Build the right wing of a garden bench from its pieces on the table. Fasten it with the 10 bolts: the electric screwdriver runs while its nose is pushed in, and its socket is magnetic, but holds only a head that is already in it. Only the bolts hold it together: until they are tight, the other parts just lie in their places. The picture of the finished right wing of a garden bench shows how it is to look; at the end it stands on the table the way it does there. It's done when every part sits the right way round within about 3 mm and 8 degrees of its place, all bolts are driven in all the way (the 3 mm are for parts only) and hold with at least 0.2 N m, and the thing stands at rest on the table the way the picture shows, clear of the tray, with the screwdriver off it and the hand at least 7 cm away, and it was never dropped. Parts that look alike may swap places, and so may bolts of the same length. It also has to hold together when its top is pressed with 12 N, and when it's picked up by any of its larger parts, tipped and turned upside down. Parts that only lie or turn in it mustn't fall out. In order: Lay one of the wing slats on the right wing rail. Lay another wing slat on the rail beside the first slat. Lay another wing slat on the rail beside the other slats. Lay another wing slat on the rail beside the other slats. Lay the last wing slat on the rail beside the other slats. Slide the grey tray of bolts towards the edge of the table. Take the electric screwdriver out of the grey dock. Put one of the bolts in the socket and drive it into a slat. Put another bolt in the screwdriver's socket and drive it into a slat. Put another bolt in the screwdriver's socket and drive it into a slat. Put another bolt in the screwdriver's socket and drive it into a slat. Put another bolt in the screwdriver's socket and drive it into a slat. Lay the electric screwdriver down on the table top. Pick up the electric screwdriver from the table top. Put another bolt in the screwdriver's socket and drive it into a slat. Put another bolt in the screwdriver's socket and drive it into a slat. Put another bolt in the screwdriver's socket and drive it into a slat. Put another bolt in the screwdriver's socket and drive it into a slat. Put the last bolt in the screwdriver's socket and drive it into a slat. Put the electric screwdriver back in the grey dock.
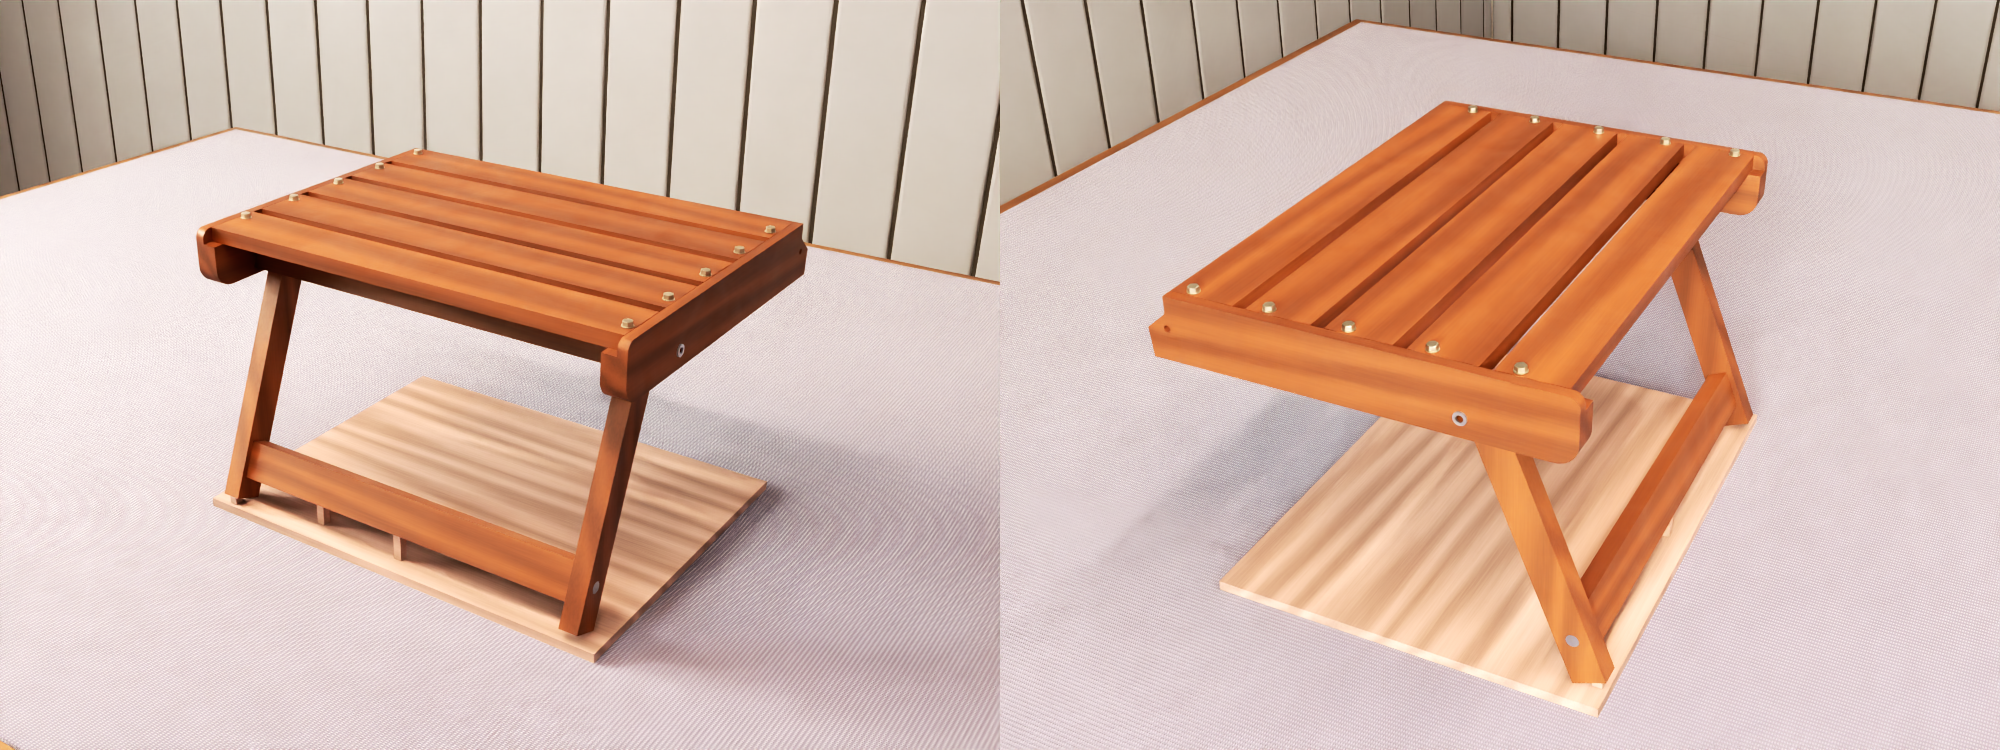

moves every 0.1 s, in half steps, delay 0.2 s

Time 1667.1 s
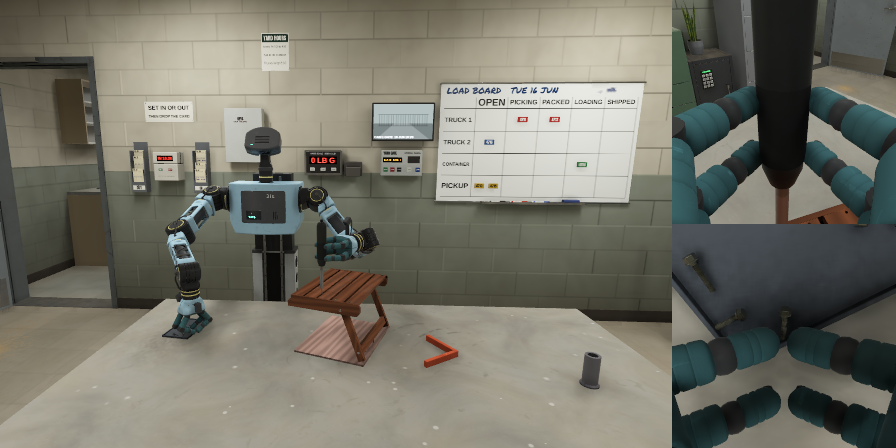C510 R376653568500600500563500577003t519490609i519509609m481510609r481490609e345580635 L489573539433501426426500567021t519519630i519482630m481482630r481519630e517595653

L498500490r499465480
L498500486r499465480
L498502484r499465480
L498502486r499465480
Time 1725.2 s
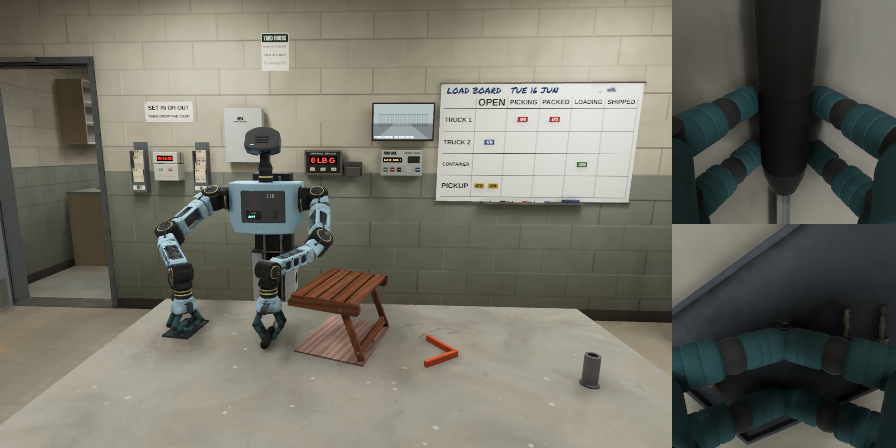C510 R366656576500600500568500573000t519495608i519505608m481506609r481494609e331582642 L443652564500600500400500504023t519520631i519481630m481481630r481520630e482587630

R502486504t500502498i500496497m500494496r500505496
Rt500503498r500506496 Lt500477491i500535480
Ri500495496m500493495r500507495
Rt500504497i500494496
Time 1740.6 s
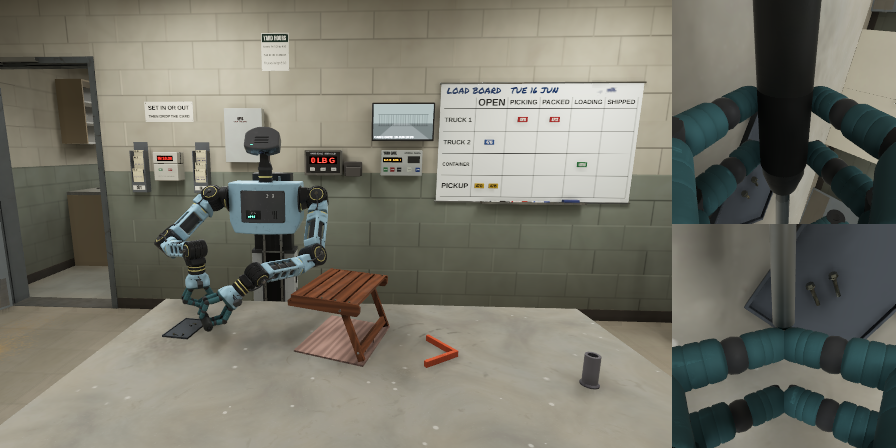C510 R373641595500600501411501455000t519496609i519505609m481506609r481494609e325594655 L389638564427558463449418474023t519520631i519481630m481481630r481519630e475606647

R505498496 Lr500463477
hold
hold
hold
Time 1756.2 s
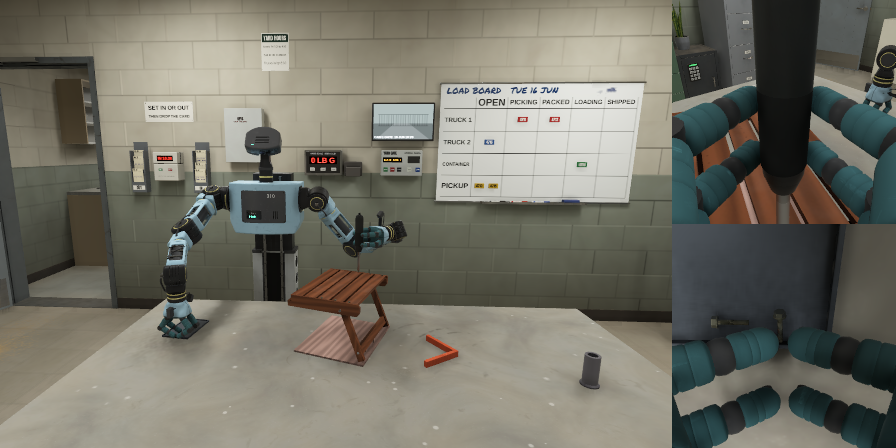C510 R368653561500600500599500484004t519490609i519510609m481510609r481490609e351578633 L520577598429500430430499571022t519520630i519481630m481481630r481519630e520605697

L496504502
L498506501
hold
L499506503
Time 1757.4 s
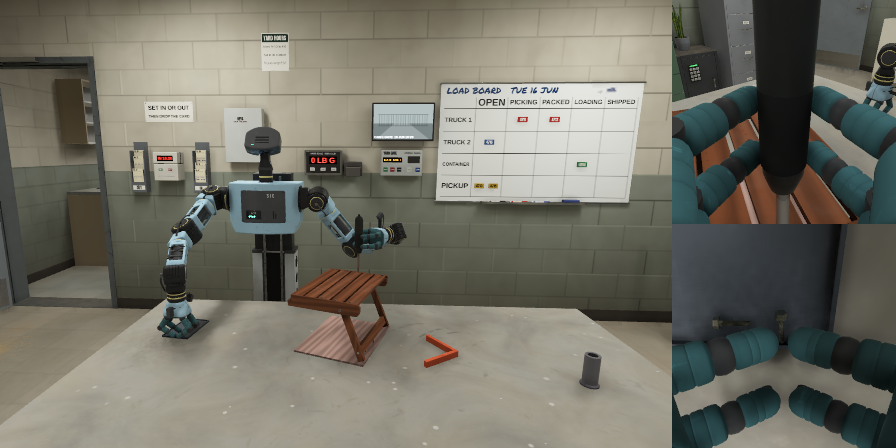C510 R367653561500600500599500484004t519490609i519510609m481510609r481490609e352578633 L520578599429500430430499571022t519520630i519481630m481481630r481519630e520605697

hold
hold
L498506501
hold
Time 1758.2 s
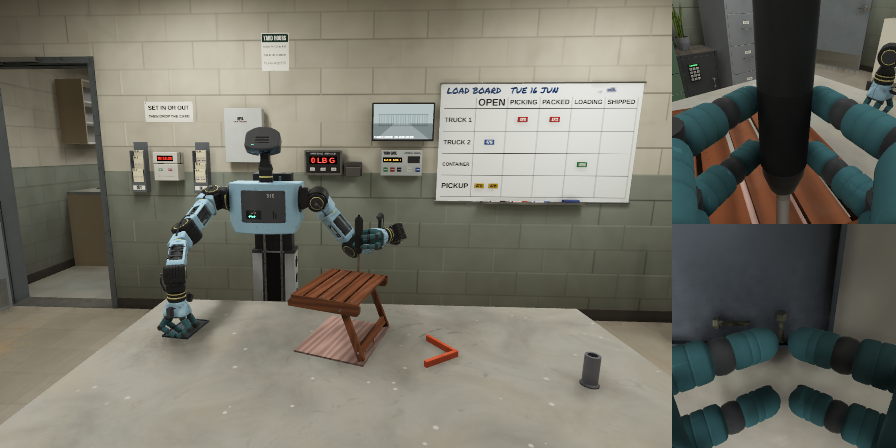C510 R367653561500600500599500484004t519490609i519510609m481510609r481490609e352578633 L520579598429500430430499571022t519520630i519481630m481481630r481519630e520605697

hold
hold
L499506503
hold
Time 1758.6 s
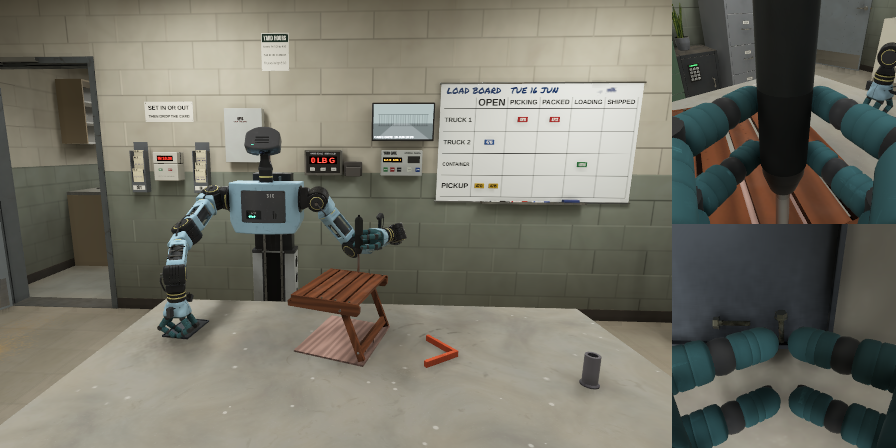C510 R367653561500600500599500484004t519490609i519510609m481510609r481490609e352578633 L520579599429500430430500571022t519520630i519481630m481481630r481519630e519605697

hold
hold
L500506500
hold
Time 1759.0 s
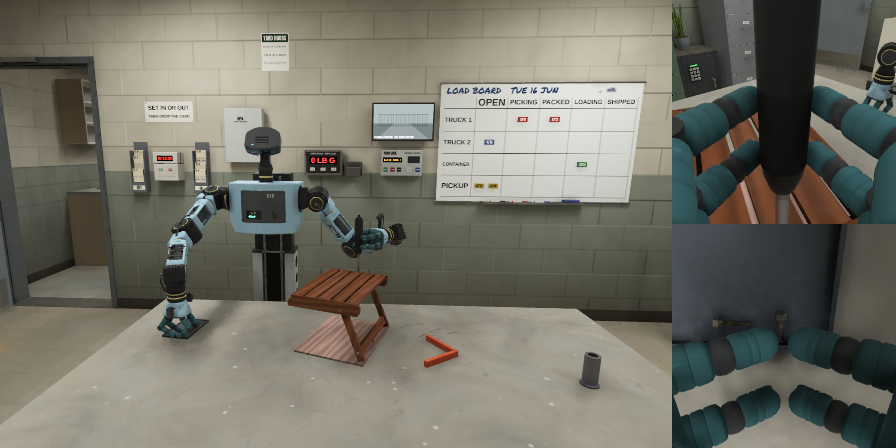C510 R367653561500600500599500484004t519490609i519510609m481510609r481490609e352578633 L520579599429500430430500571022t519520630i519481630m481481630r481519630e519606697

hold
hold
hold
L498506501
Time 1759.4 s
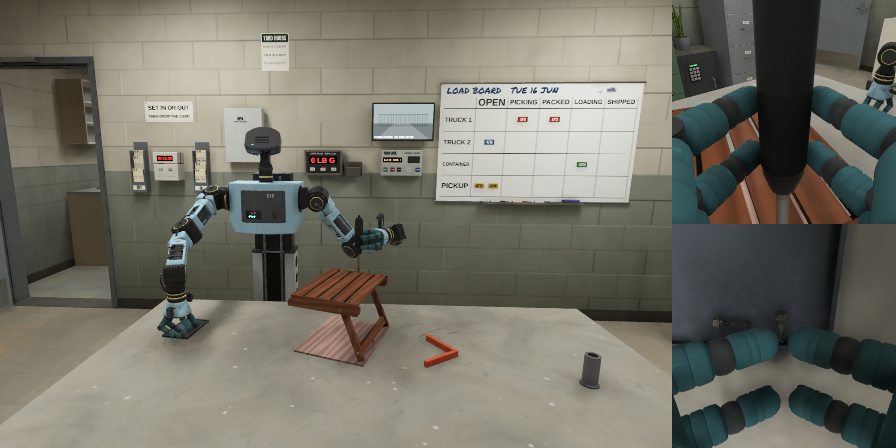C510 R367653561500600500599500484004t519490609i519510609m481510609r481490609e352578633 L520579599429500430430499571022t519520630i519481630m481481630r481519630e519606697

hold
hold
hold
hold
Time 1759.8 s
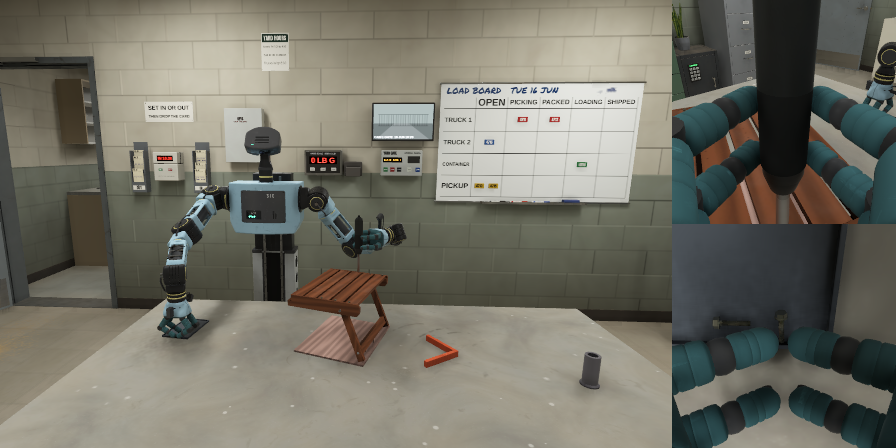C510 R367653561500600500599500484004t519490609i519510609m481510609r481490609e352578633 L520579598429500430430499571022t519520630i519481630m481481630r481519630e519606697

hold
hold
hold
L498506501
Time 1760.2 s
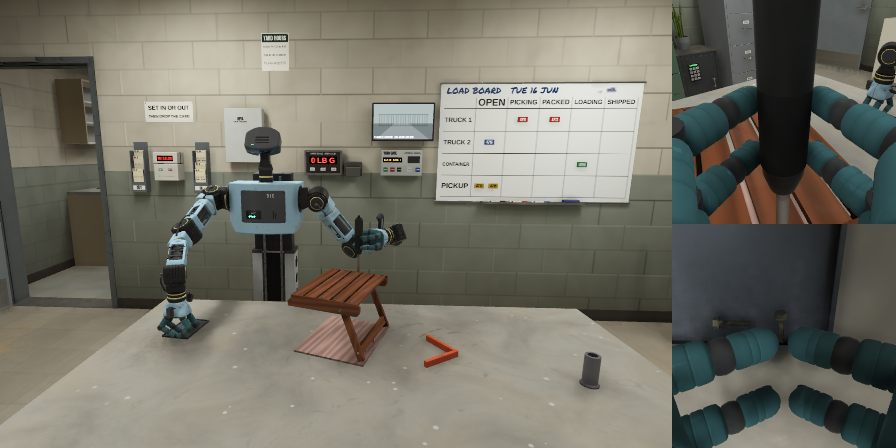C510 R367653561500600500599500484004t519490609i519510609m481510609r481490609e352578633 L520579598429500430430499571022t519520630i519481630m481481630r481519630e519606697

Lm500536478
hold
hold
hold
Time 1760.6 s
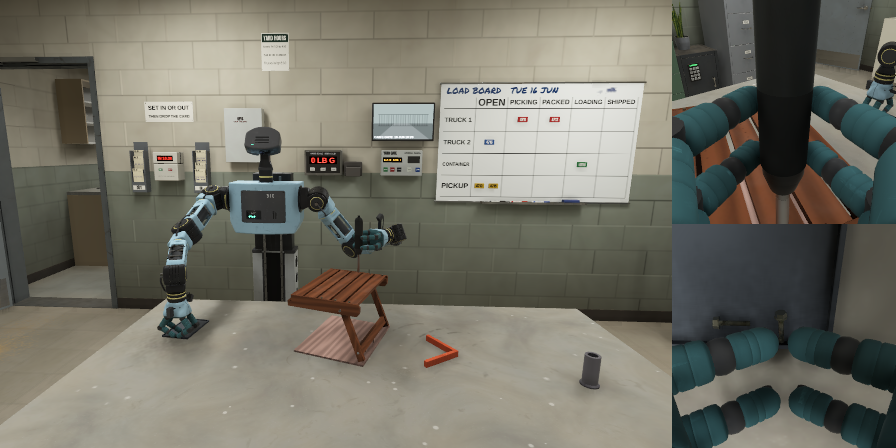C510 R367653561500600500599500484004t519490609i519510609m481510609r481490609e352578633 L519579598429500430430499571022t519520630i519481630m481481630r481519630e519606697

L501506502
hold
hold
L498506501
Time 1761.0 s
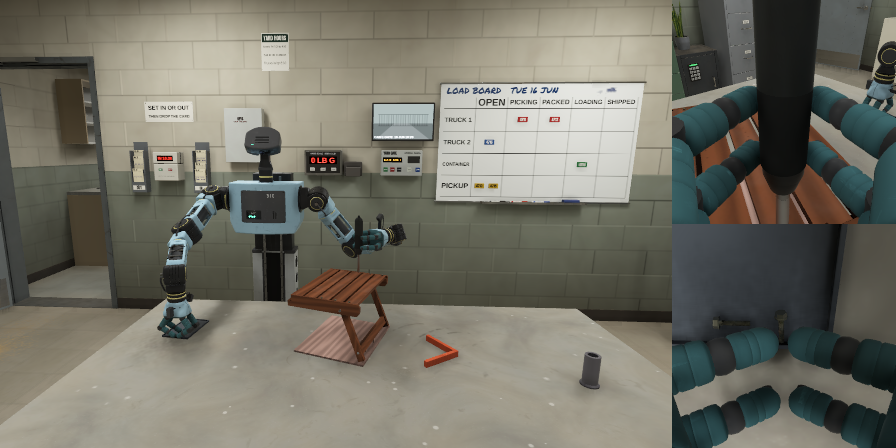C510 R367653561500600500599500484004t519490609i519510609m481510609r481490609e352578633 L520579598429500430430499571022t519520630i519481630m481481630r481519630e519606697

hold
hold
hold
hold
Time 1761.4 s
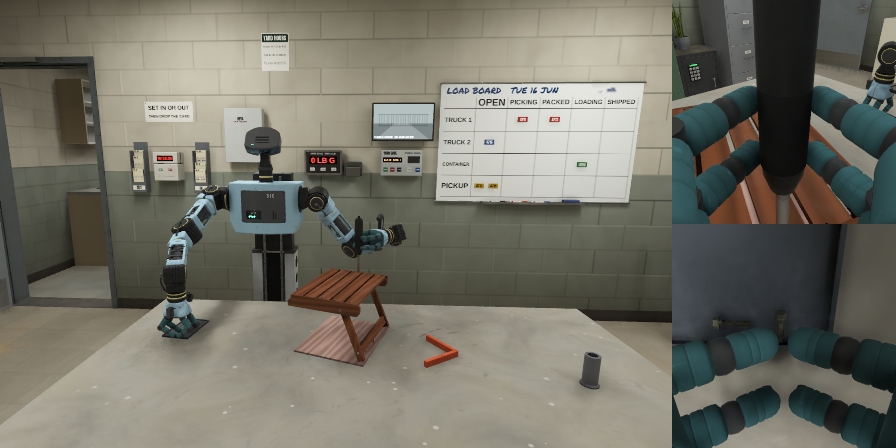C510 R367653561500600500599500484004t519490609i519510609m481510609r481490609e352578633 L520580598429500430430499571022t519520630i519481630m481481630r481519630e519606697

L501506502
hold
hold
hold
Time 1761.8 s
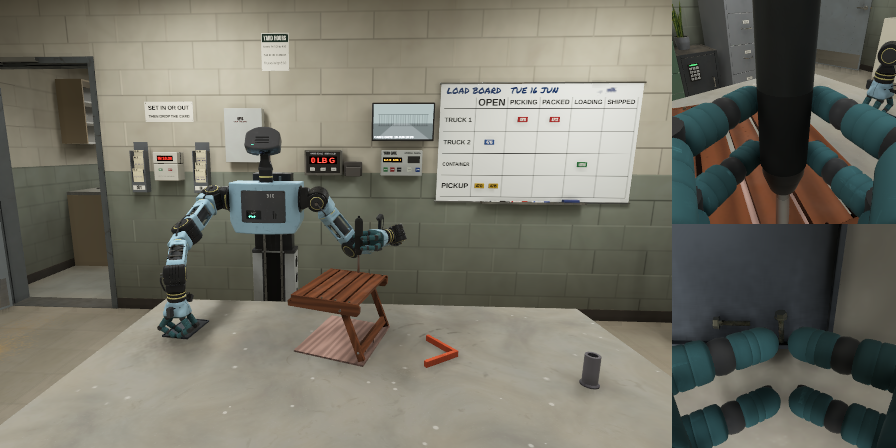C510 R367653561500600500599500484004t519490609i519510609m481510609r481490609e352578633 L520580599429500430430499571022t519520630i519481630m481481630r481519630e519606697

L498506501
hold
Lt500476489i500533481m500535479r500462477
Lt500475489i500531483m500534481
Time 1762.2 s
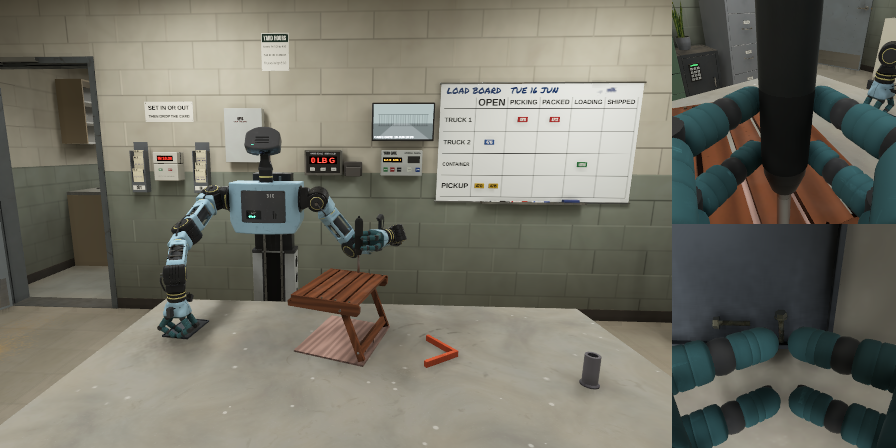C510 R367653561500600500599500484004t519490609i519510609m481510609r481490609e352578633 L520580598429500429429500571022t519521631i519482629m481482629r481521631e519606697

Li500532482m500534480
hold
Li500533481m500535479
hold
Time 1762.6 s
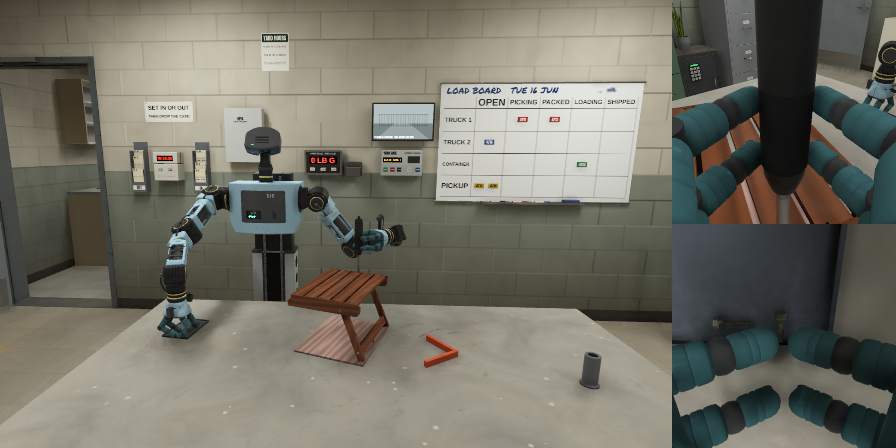C510 R367653561500600500599500484004t519490609i519510609m481510609r481490609e352578633 L520580598429500430430500571022t519520631i519482630m481481630r481520630e519606697

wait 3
L501488502e510492502
L500444500
L500416500
L496426502
hold
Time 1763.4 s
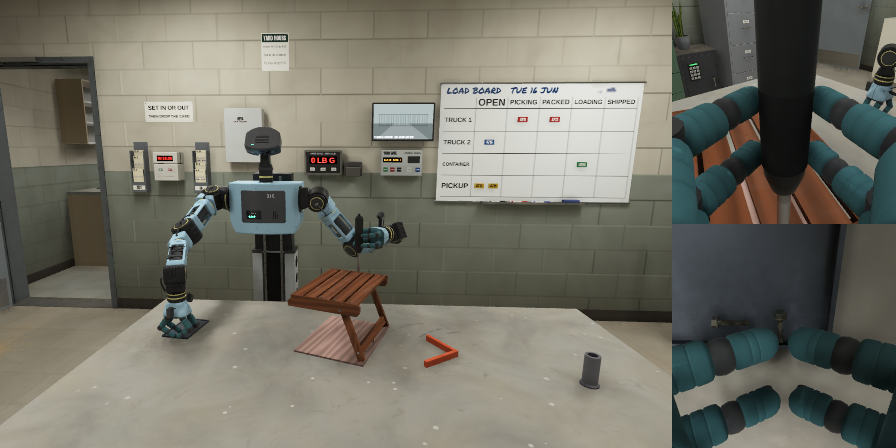C510 R368653561500600500599500484004t519490609i519510609m481510609r481490609e351578633 L520573598429500430430499571022t519520631i519482630m481481630r481520630e522603697

hold
hold
L499496503m500535480
Li500533482
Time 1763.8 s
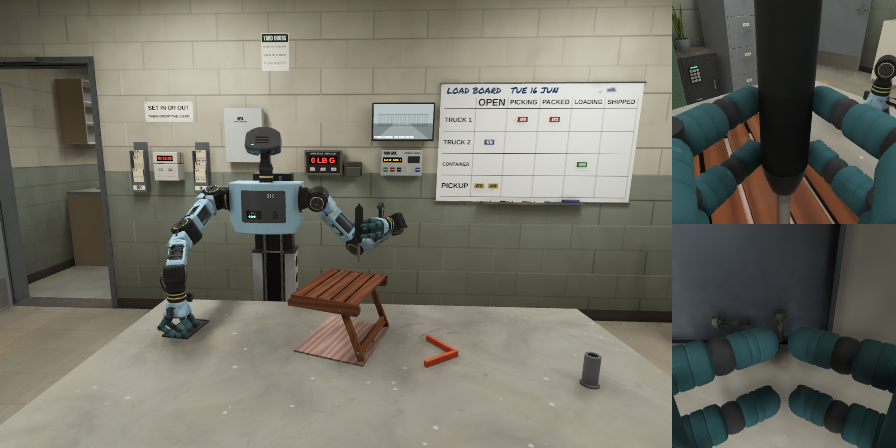C510 R368653561500600500599500484004t519490609i519510609m481510609r481490609e351578633 L520569598429500430430499571022t519520631i519482630m481481630r481520630e524602696

hold
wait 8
Lt500476489
hold
hold
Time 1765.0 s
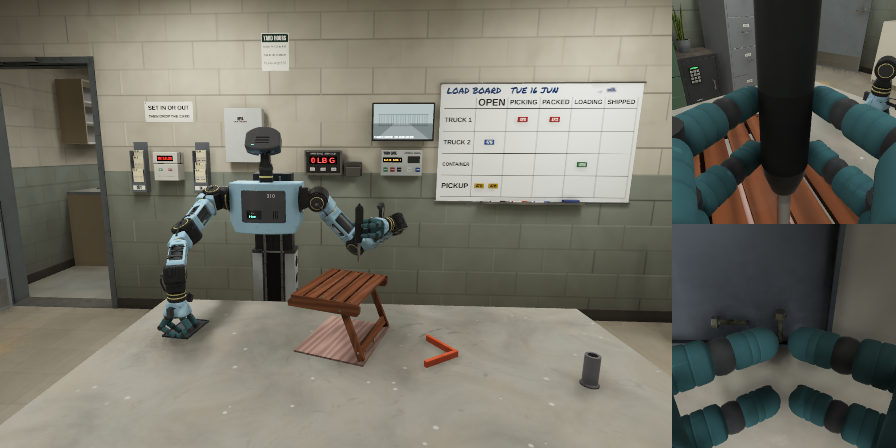C510 R368653561500600500599500484004t519490609i519510609m481510609r481490609e351578633 L520568598429500430430499571022t519520631i519481630m481481630r481520630e524602696

Li500534481
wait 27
Lr500463476
hold
Lr500463477
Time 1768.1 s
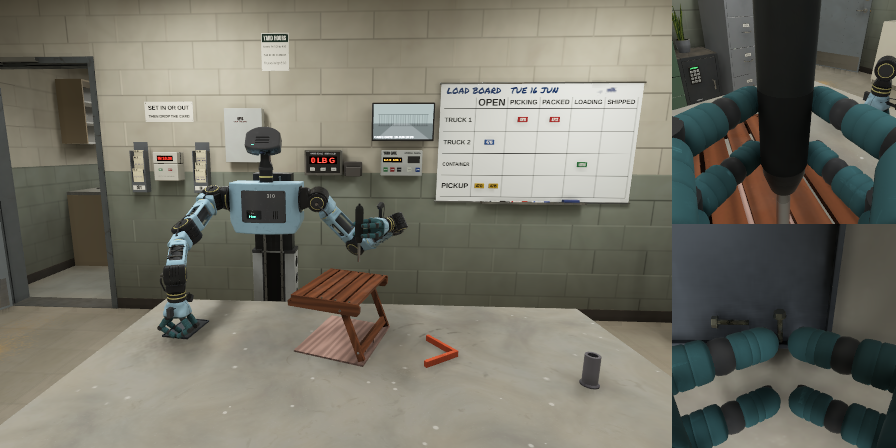C510 R368653561500600500599500484004t519490609i519510609m481510609r481490609e351578633 L520569598429500430430499571022t519520630i519481630m481481630r481520630e524602696

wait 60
Li500535480
hold
hold
hold
hold
hold
hold
hold
hold
hold
hold
hold
hold
hold
hold
R497502503
R497508503
R497512503499498498500
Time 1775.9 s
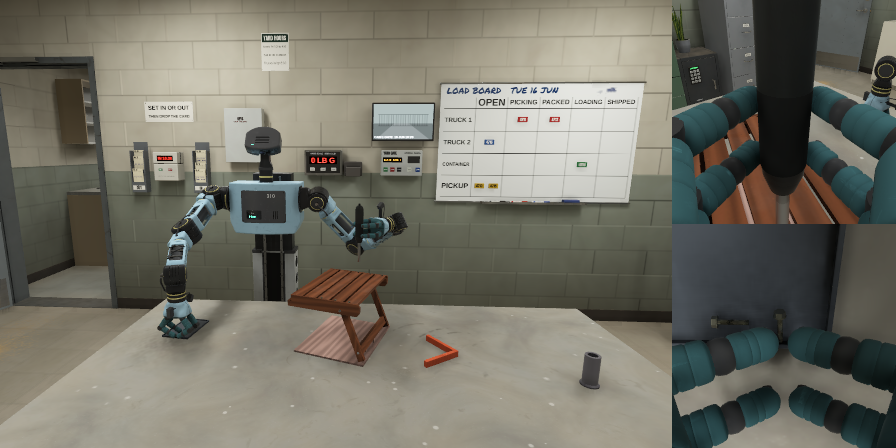C510 R367654561500600500599500484004t519490609i519510609m481510609r481490609e351578633 L520569598429500430430499571022t519520630i519481630m481481630r481519630e524602696

R499514503
R499512503
R499510503 Lr500464478
R497506503500500500500
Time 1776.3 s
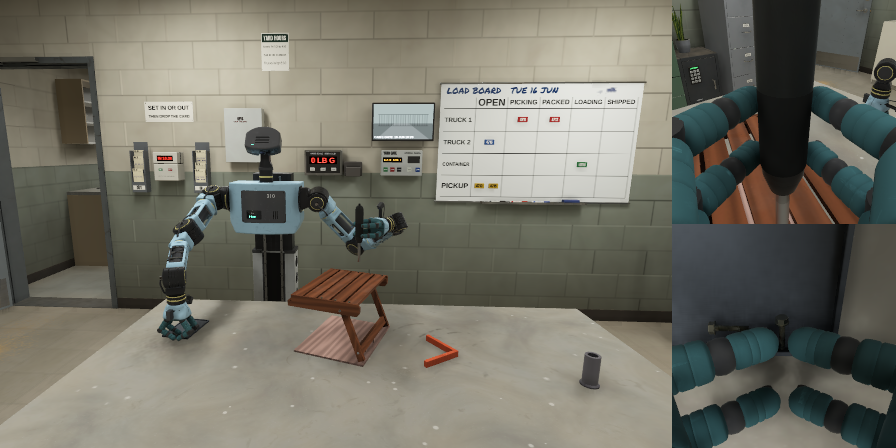C510 R367656561501600500599499484004t519490609i519510609m481510609r481490609e354579633 L520569598429500430430499571022t519520630i519481630m481481630r481519630e524602696

hold
hold
hold
Rt500500501i500501501
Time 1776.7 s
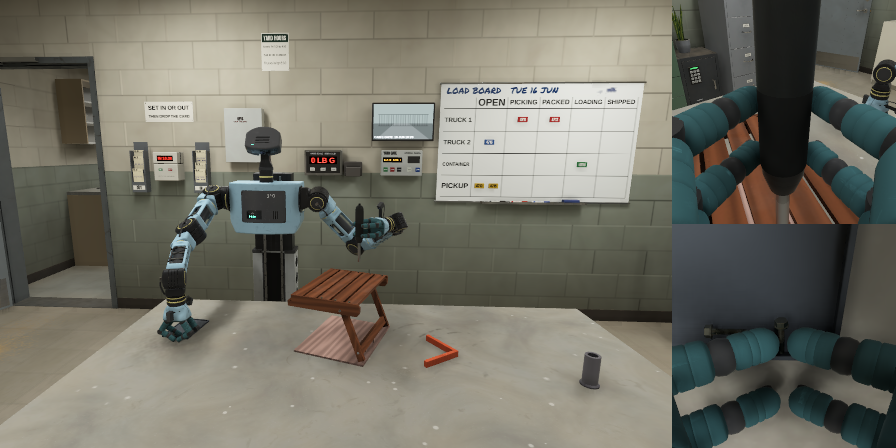C510 R367657561501600500599499484003t519490608i519510608m481510609r481490609e356578633 L520569598429500430430499571022t519520630i519481630m481481630r481519630e524602696

Rt500504501i500496501m500495500r500505500
hold
Rt500504501i500496501m500495500r500505500
Rt500502499i500497498m500496497r500504498
Ri500497498r500504497
Rt500502498i500496497m500495496r500505496
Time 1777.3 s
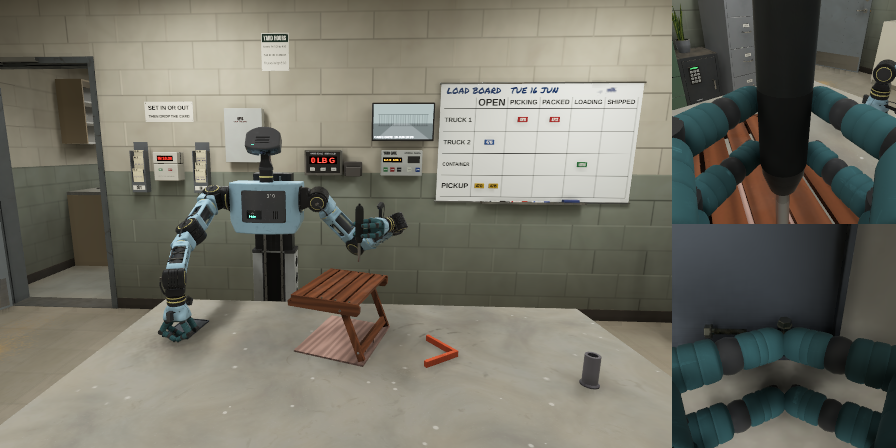C510 R367657561501600500599499484000t519494609i519506609m481507610r481494610e356578633 L520569598429500430430499571022t519520630i519481630m481481630r481519630e524602696

Rt500502499i500497499
hold
hold
hold
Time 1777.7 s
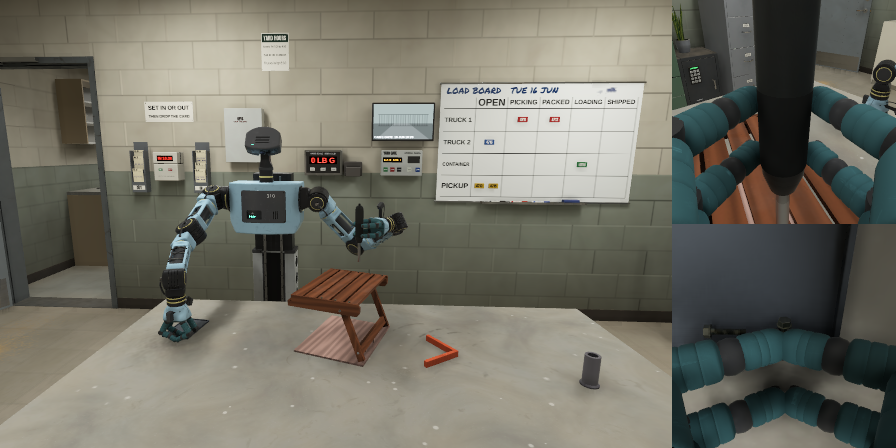C510 R367657561501600500599499484000t519495608i519505607m481506609r481494609e356578633 L520569598429500430430499571022t519520630i519481630m481481630r481519630e524602696

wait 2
R498500505
R498498505
R497496503
R499492503
R499488503t500502499m500495497
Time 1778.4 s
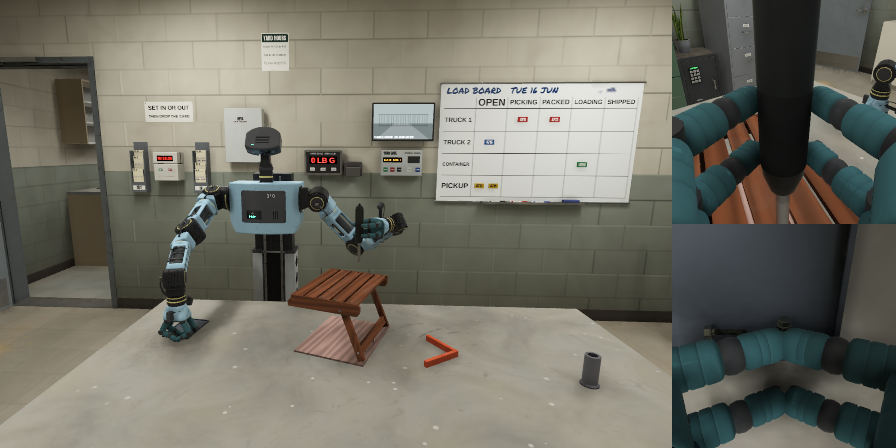C510 R367656561501600500599499484000t519495608i519505608m481506609r481494609e355579633 L520569598429500430430499571022t519520630i519481630m481481630r481519630e524602696

R500486504i500496498r500505497
R498488505t500503498i500496497m500494496r500506496
Ri500495497m500493496
Rt500504497i500495496m500492495r500507495
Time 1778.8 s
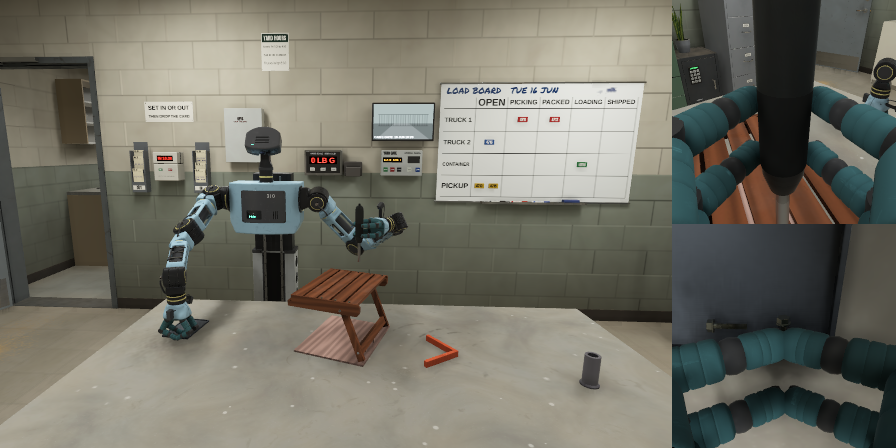C510 R367655561501600500599499484000t519495608i519505608m481506609r481494609e353579633 L520569598429500430430499571022t519520630i519481630m481481630r481519630e524602696

Ri500494496
R499498503
hold
hold
hold
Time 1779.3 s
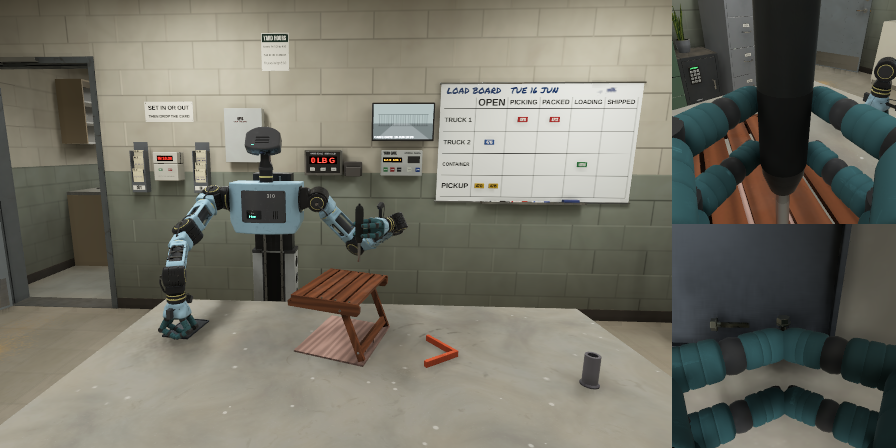C510 R367654561501600500599499484000t519495608i519505608m481505609r481494609e352579633 L520569598429500430430499571022t519520630i519481630m481481630r481519630e524602696

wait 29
R497492503
R498484505 L495498504
R498474505 L486498508503500501500
R498466505500502500500 L471496514507500501500
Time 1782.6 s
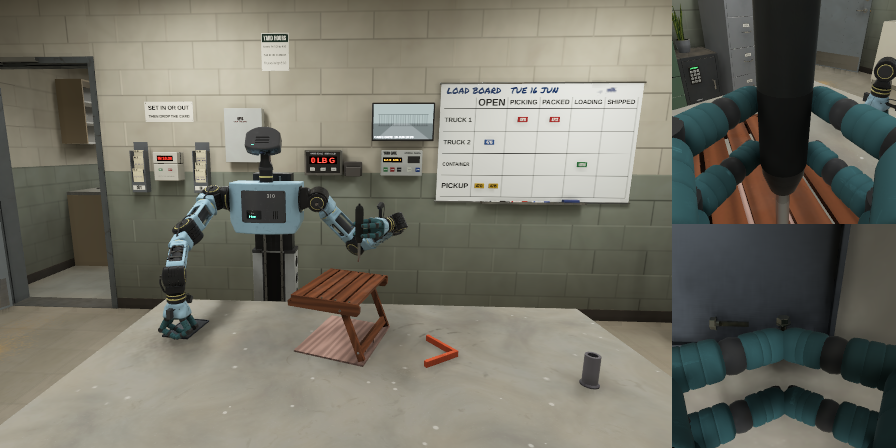C510 R367654561501600500599499484000t519495608i519505608m481505609r481494609e351578633 L520569598429500430430499571022t519520630i519481630m481481630r481519630e524602696

R499462507500508500500 L451496523513502505500
R498464512500516500500 L429498532520504507500
R499472518500526500500 L409500536526504511500
R499482524502534499500e464500508 L396506532531504511500e491496547
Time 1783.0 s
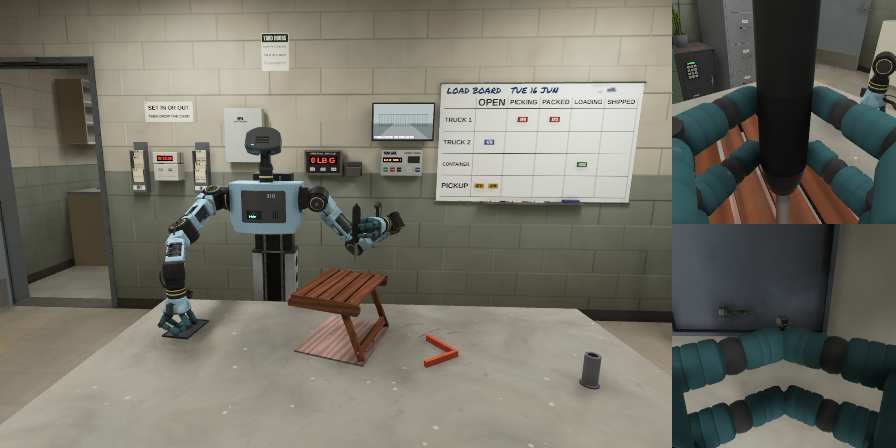C510 R367648561500600500598500482000t519495608i519505608m481505609r481494609e346578634 L515569600428502430430494571022t519520630i519481630m481481630r481519630e522603700

R498488527501540497500 L391516519533504512500
R499492529501542497500 L390530502535504511500
R501494528500544500500 L392542485535502511500
R501496528500546500500 L394550470535502511500
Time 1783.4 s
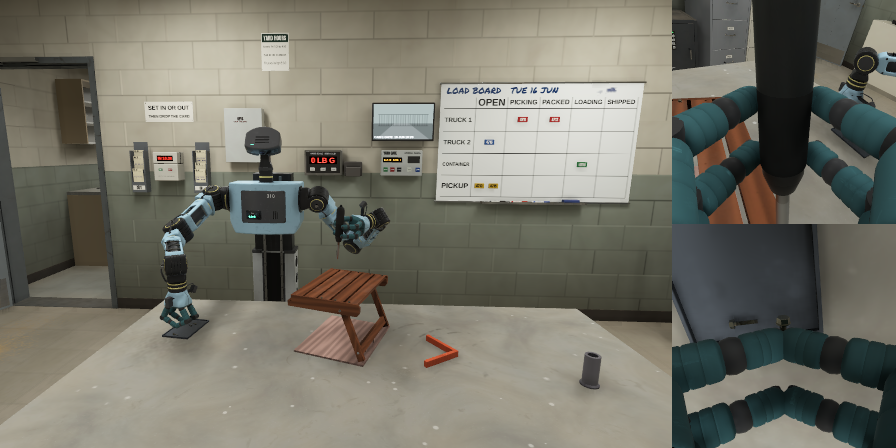C510 R368646564500600500594500466000t519495608i519505608m481505609r481494609e341578635 L500570604427509432432479570022t519520630i519481630m481481630r481519630e521603706

R500496530502546499500 L398556463535500511500
R500496530502546499500 L399558460535500511500
R500496530502546499500 L398560458535500511500
R500496530500544500500 L400560457535500511500
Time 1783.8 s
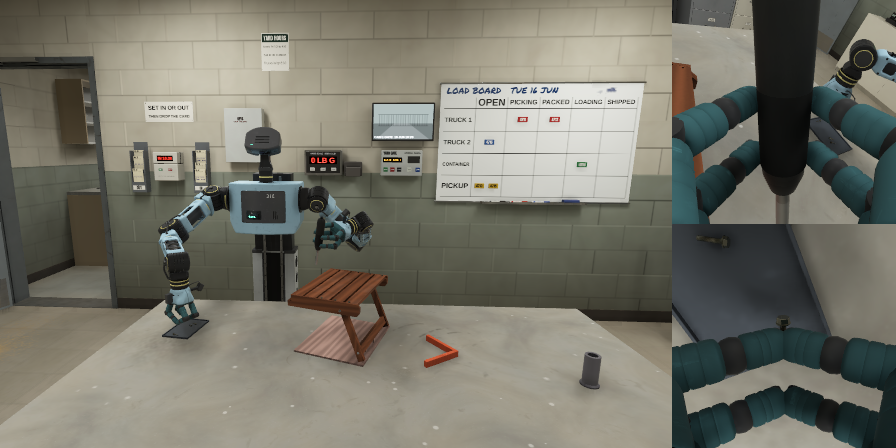C510 R368645569500600500579500439000t519495608i519505608m481505609r481494609e335581639 L479580599425519436435458563022t519520630i519481630m481481630r481519630e525599703

R499496529500544500500 L402560458536498509500
R499496529500544500500 L403562460536496509500r501464479
R501496528502546499500 L403562460536494509500r501464479
R502496530502546499500 L402562458536494509500i501535479m501536479
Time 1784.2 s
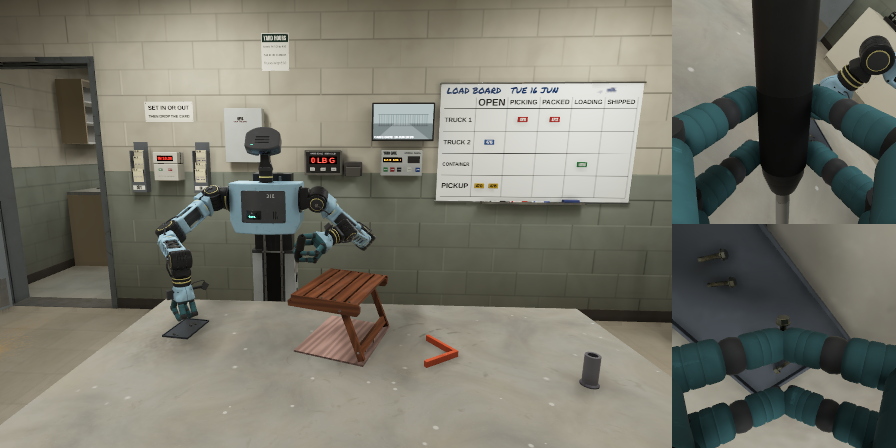C510 R368644574500600500560500420000t519495608i519504608m481505609r481494609e331583642 L462590591424526441439441553022t519520630i519481630m481481630r481519630e531596691

R500496530502546499500 L402562458535494507500i501535479m501536479
R499494529500546500500 L402562457535494507500i501535479m501536479
R499494529500546500500 L400562457535494507500r501464479
R501494528500544500500 L398560458535494507500r501464479
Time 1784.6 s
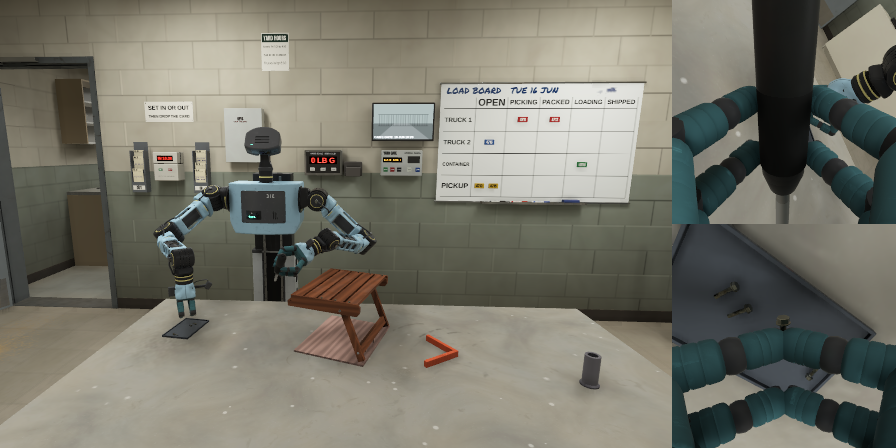C510 R368644578500600500536500407000t519495608i519504608m481505609r481494609e328585645 L445602583424534445441428537022t519520630i519481630m481481630r481519630e524600676

R502496530500544500500e486504512 L398560458536492504500r501464479
R501496528500546500500 L398560458536492504500r501464479
R502496530502546499500 L398562458536490504500r501464479
R502496530502546499500 L400562457534488503500r501464479
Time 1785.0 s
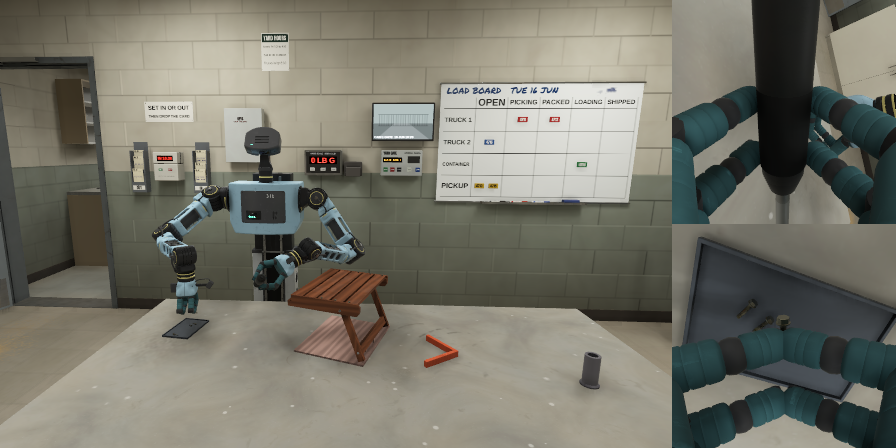C510 R368643582500600500513500401000t519495608i519504608m481505609r481494609e326586647 L430611576424541450444420521022t519519630i519481630m481481630r481519630e513606666

R502496530502544499500 L400562457534488503500r501464479
R502494530500544500500 L402560457534488503500r501464479
R501494528500546500500 L402558458534488503500i501535479m501536479r501464479
R502494530500546500500 L407556465533490501500i501535479m501536479r501464479
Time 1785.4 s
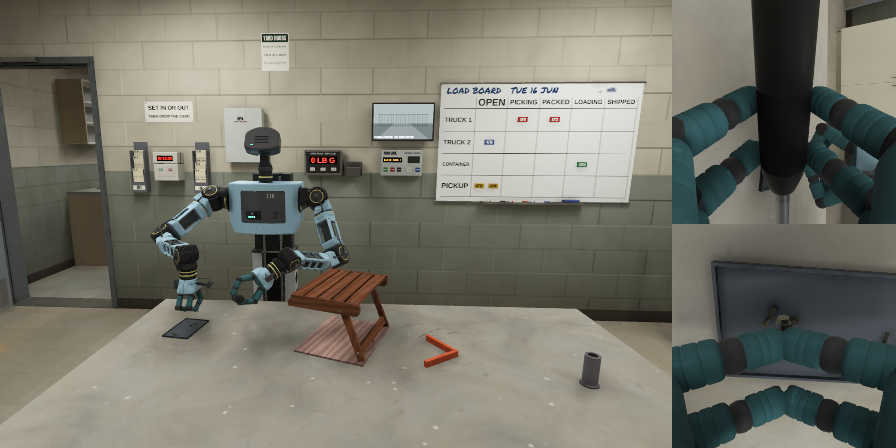C510 R369642587500600500483500402000t519495608i519504608m481505609r481494609e323587650 L411624567425550456446416497022t519519630i519481630m481481630r481519630e492609654

R502496530500546500500 L416550481527490502500i501535479m501536479r501464479
R502494530500546500500 L431540496522492500500i501535479m501536479r501464479
R502496530500546500500 L451528512513494501500i501535479m501536479r501464479
R503494529500544500500 L467518520i501535479m501536479r501464479
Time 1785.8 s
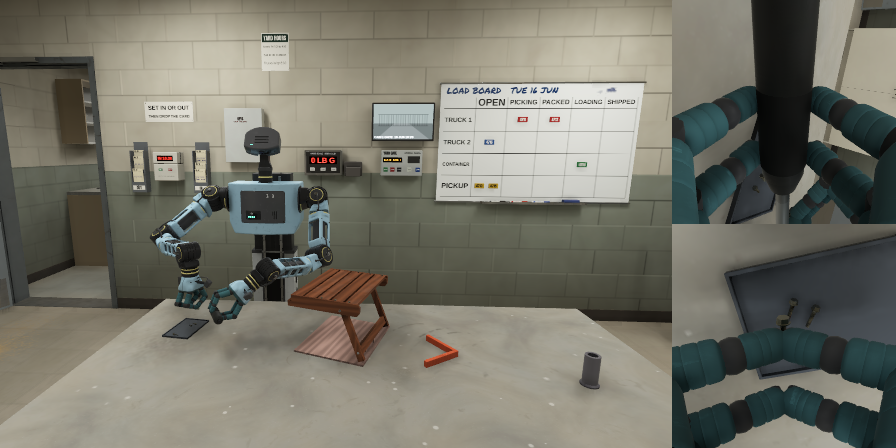C510 R368642592500600500457500410000t519495608i519504608m481505609r481494609e321589653 L395634561426556461448417479022t519519630i519481630m481481630r481519630e477606647

R504496531502544499500 L481512521i501535479m501536479r501464479
R505496528502546499500 L488506518i501535479m501536479r501464479
R503496529500546500500 Li501535479m501536479r501464479
R503496527501544502500e494504511 Li501535479m501536479r501464479
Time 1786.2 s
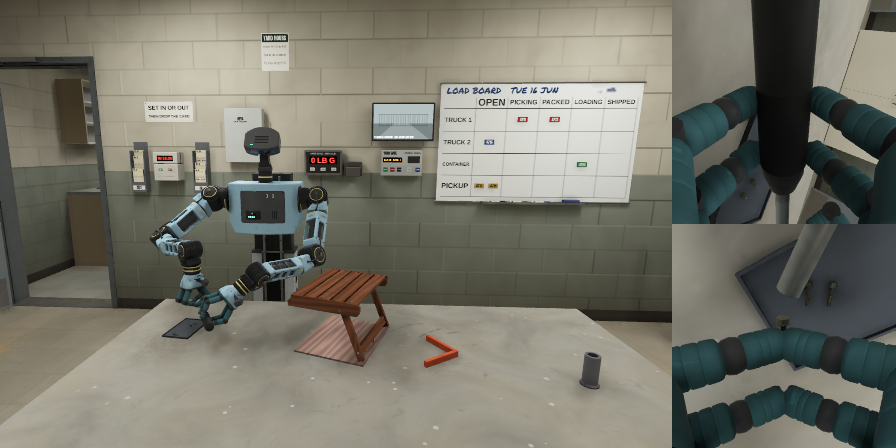C510 R369641597501600500434501425000t519495608i519504608m481505609r481494609e319591657 L389638564427557463449418474022t519519630i519481630m481481630r481519630e473607648

R505496522501542502500 Li501535479m501536479r501464479
R507496517500536500500 Li501535479m501536479r501464479
R509496507500530500500 Li501535479m501536479r501464479
R510496502500520500500 Li501535479m501536479r501464479
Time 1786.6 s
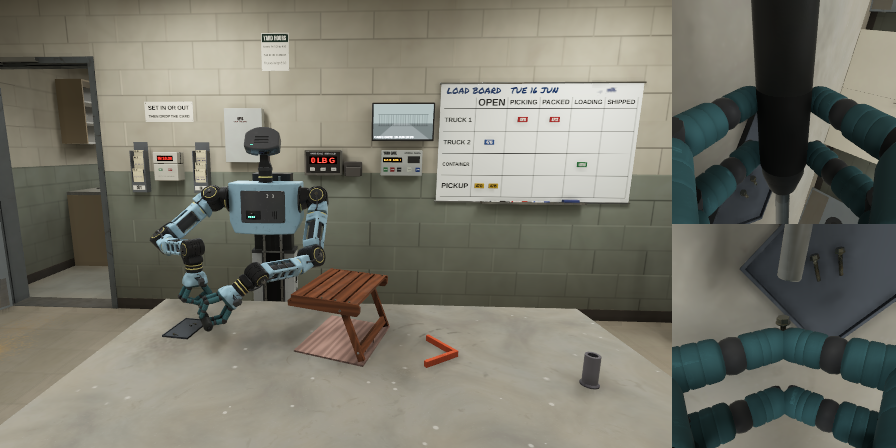C510 R369641600500600500418500442000t519495608i519504608m481505609r481494609e319592658 L389638565427557463449418474022t519519630i519481630m481481630r481519630e473607648

R509498496500512500500 Li501535479m501536479r501464479
R507498495 Li501535479m501536479r501464479
R505498496 Li501535479m501536479r501464479
Li501535479m501536479r501464479
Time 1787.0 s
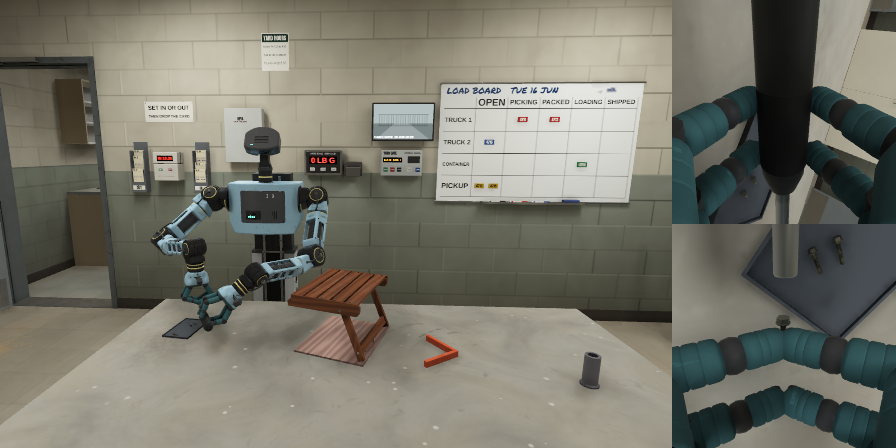C510 R370640600500600500411500455000t519495608i519504608m481505609r481494609e320593658 L389638565427557463449418474022t519519630i519481630m481481630r481519630e473607648

Li501535479m501536479r501464479
Li501535479m501536479r501464479
Rt500503498 Li501535479m501536479r501464479
Li501535479m501536479r501464479
Li501535479m501536479r501464479
Ri500494495 Li501535479m501536479r501464479
Li501535479m501536479r501464479
Li501535479m501536479r501464479
Li501535479m501536479r501464479
Li501535479m501536479r501464479
Li501535479m501536479r501464479
Li501535479m501536479r501464479
Li501535479m501536479r501464479
Li501535479m501536479r501464479
Li501535479m501536479r501464479
Li501535479m501536479r501464479
Li501535479m501536479r501464479
Li501535479m501536479r501464479
Li501535479m501536479r501464479
Li501535479m501536479r501464479
Li501535479m501536479r501464479
Li501535479m501536479r501464479
Li501535479m501536479r501464479
Li501535479m501536479r501464479
Li501535479m501536479r501464479
Li501535479m501536479r501464479
Li501535479m501536479r501464479
Li501535479m501536479r501464479
Li501535479m501536479r501464479
Rt500504497i500493494m500492494r500508494 Li501535479m501536479r501464479
R502498499t500505497m500491493r500509494 Li501535479m501536479r501464479
R503498497i500492493r500509493 Li501535479m501536479r501464479
R504498494t500505496 Li501535479m501536479r501464479
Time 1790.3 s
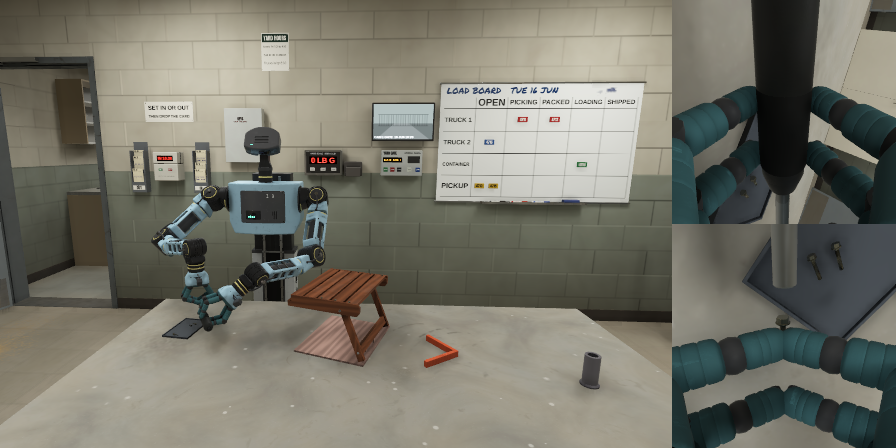C510 R371640600500600500411500455000t519495608i519504608m481505609r481495609e320593658 L389638565427557463449418474022t519519630i519481630m481481630r481519630e473607648

R506498493 Li501535479m501536479r501464479
R505498491 Li501535479m501536479r501464479
R505498491 Li501535479m501536479r501464479
R505498491 Li501535479m501536479r501464479
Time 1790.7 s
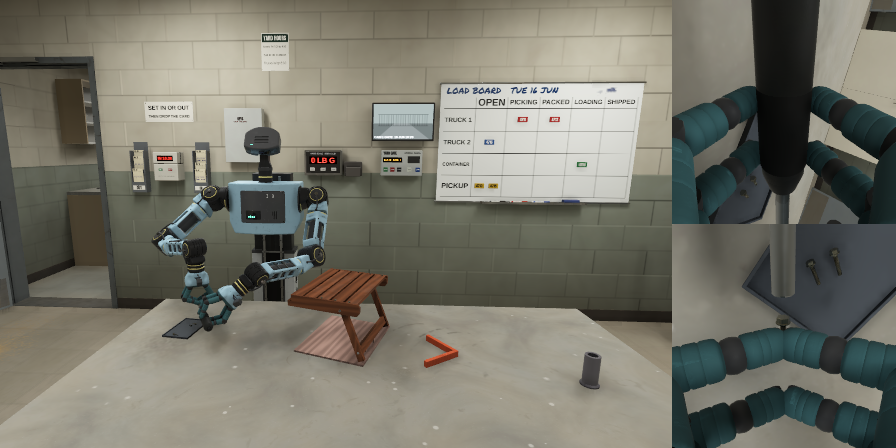C510 R371640599501600500411501455000t519495608i519504608m481505609r481495609e321593657 L389638565427557463449418474022t519519630i519481630m481481630r481519630e473607648

R505496491 Li501535479m501536479r501464479
R506498493 Li501535479m501536479r501464479
R505498496 Li501535479m501536479r501464479
R505498496 Li501535479m501536479r501464479
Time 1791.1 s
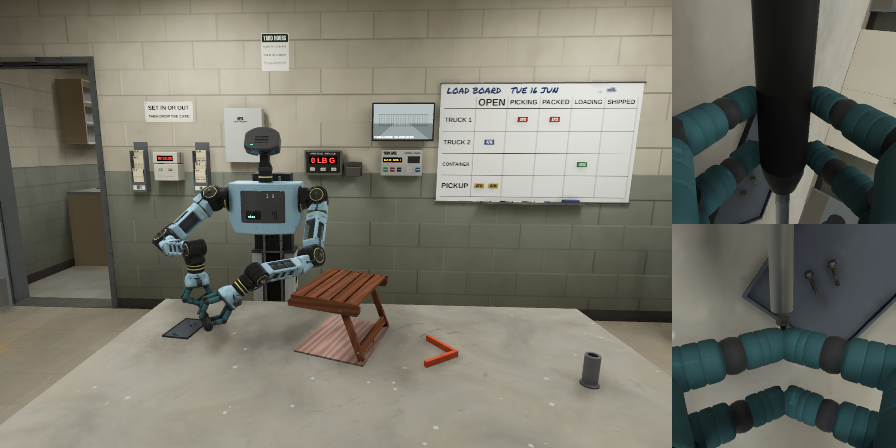C510 R372640597500600500411501455000t519495608i519504608m481505609r481495609e322593656 L389638565427557463449418474022t519519630i519481630m481481630r481519630e473607648

Li501535479m501536479r501464479
R505498496 Li501535479m501536479r501464479
R505498496 Li501535479m501536479r501464479
R505498496 Li501535479m501536479r501464479
